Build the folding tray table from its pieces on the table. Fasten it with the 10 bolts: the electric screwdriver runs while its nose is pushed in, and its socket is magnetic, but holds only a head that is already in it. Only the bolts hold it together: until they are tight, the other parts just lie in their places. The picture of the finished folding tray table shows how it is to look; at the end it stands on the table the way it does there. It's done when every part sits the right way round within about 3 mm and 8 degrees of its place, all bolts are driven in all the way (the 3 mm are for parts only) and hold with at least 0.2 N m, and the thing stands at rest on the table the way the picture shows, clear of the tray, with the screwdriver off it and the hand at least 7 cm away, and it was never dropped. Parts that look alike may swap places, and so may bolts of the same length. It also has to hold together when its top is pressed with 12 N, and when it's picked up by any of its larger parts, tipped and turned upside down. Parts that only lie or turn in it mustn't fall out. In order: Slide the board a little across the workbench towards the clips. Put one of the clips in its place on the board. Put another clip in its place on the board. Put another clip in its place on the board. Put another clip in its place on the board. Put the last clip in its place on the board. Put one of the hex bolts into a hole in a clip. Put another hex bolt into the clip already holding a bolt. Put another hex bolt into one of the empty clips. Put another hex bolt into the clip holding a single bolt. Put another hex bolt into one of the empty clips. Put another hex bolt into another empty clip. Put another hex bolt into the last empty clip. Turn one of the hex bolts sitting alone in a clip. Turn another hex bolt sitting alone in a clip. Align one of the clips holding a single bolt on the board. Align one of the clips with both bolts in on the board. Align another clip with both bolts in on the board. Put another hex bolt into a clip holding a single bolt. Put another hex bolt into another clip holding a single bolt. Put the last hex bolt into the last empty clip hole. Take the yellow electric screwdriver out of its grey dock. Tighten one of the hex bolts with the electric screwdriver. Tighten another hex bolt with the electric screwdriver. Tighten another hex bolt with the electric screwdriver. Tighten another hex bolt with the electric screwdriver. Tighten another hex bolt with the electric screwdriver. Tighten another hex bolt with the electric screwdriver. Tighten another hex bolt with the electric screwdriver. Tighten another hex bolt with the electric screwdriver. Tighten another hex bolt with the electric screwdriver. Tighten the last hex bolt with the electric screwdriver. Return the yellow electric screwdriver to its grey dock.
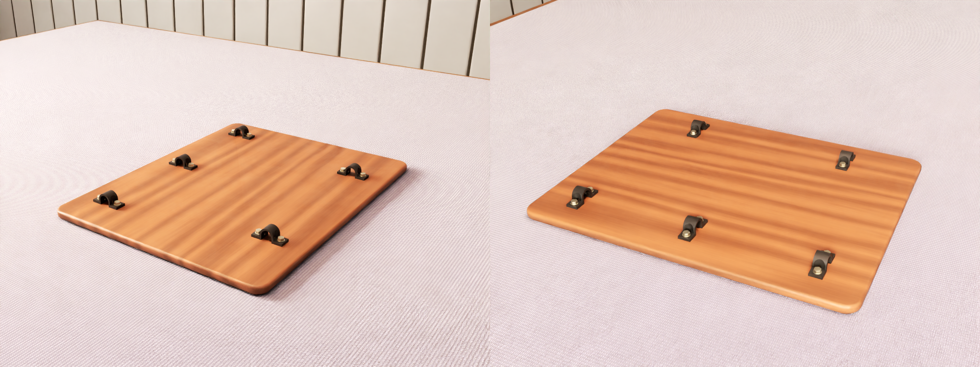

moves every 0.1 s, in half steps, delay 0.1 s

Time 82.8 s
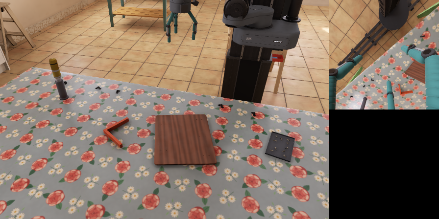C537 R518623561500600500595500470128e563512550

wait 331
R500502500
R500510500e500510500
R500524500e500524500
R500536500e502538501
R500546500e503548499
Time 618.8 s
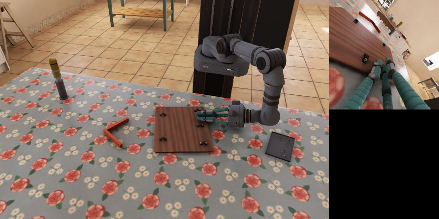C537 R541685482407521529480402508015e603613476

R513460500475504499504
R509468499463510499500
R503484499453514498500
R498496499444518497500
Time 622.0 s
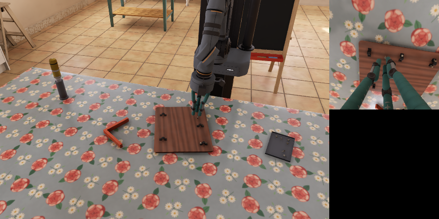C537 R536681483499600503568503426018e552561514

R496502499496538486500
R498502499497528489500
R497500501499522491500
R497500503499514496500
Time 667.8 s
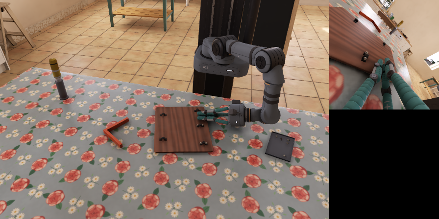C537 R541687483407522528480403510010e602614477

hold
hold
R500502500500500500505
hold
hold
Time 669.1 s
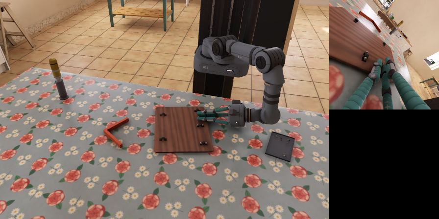C537 R541687483407522528480403510014e602614477

hold
hold
hold
hold
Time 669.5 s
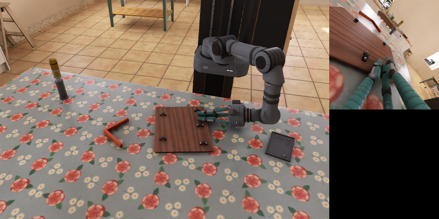C537 R541687483407522528480403510014e602614477

hold
hold
hold
R502494501
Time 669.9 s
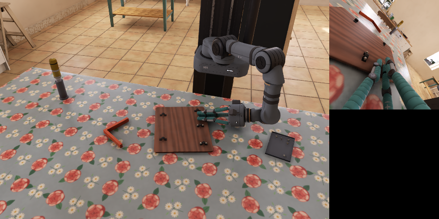C537 R541687483407522528480403510014e602614477

R506482500
R509470497494502498500
R510464495480506498500
R508466496463510499503
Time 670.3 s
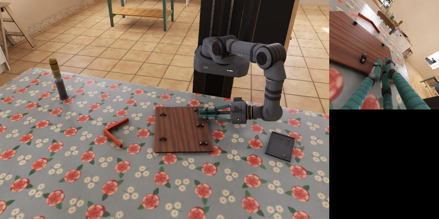C537 R543680482408527528478405521015e602607479

R505480497452514500500
R503492499444518497500
R498498499438524497500
R496500501436528497500
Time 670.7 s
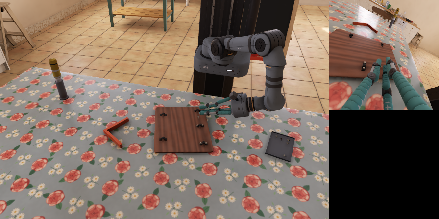C537 R543679482413541527483423562018e598595483

R497502501437530495500
R497502501437534495500
R497502501437536495500
R495502503439538493500
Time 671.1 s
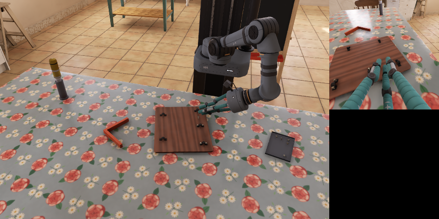C537 R542679482420555524497456590018e591585487

R497502503442542492500
R497502503445544493500
R496502501448546492500
R496502501449548490500
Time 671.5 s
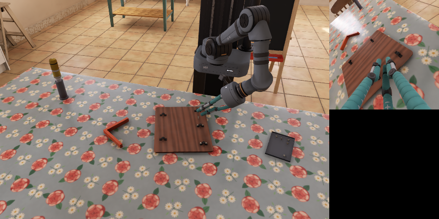C537 R541680482431570521526496596018e582577493

R496500501449550490500
R496500501451552491500
R496502501455554490500
R496502501457556489500
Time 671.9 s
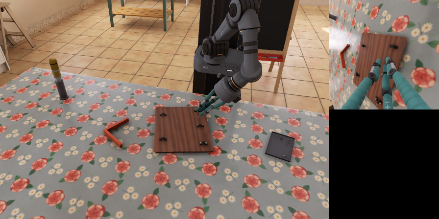C537 R541680483445582517561525575018e572570500

R493502502460558487500
R495502503462560486500
R495504503465560485500
R496504501467562485500
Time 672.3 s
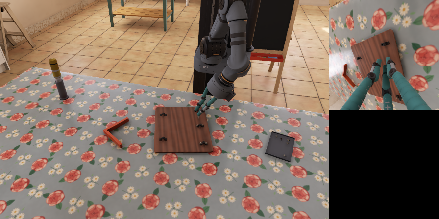C537 R539681483462592512590533526018e563565507

R496504501471564485500
R496504501474564483500
R496504501476564482500
R495504503478564483500
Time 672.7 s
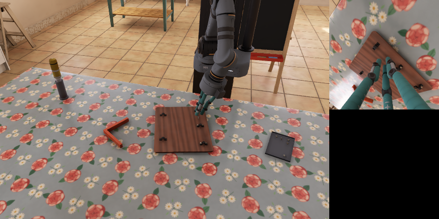C537 R538681483477597509595524481018e555563512

R496504501481566481500
R496502501483566480500
R493502502488564479500
R495502503491558481500
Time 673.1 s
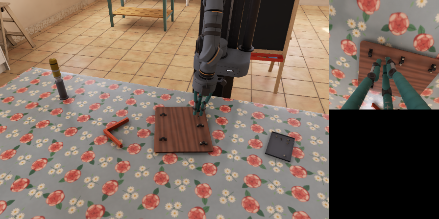C537 R537682484495600504576507435018e547561516

R497502501495548484500
R499502502495536488500
R500502500497526491500
R500502500498518493500
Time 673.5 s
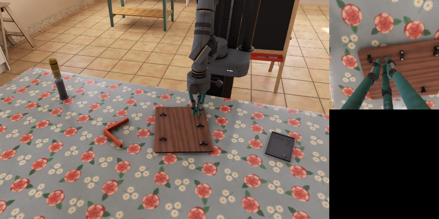C537 R537682484505600500554498416018e542561518

hold
R499500502501502498500
hold
R500500500
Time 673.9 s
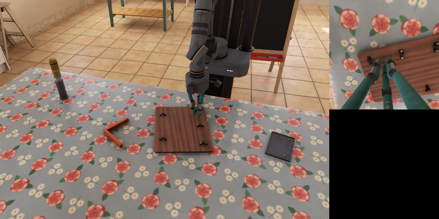C537 R537683484507600500551496414018e541561518

hold
hold
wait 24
R499508497
R498522493
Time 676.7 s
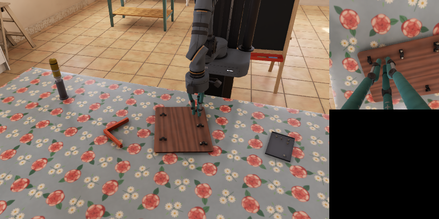C537 R537683484507600500551497414018e541562517

R498528493
R499518496
hold
R500500500
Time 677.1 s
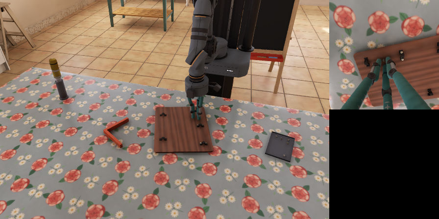C537 R537687483507600500551497414018e540564514

hold
hold
hold
hold
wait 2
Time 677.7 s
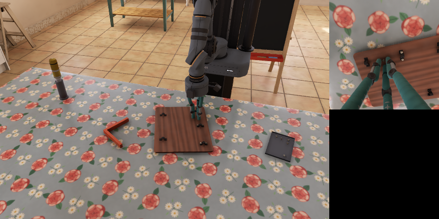C537 R537687483507600500551496414018e540564514

hold
R500500500500500500490
hold
hold
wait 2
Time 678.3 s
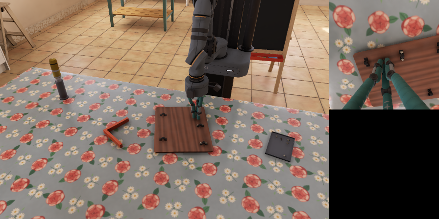C537 R537687483507600500551496414010e540564514

hold
hold
hold
hold
hold
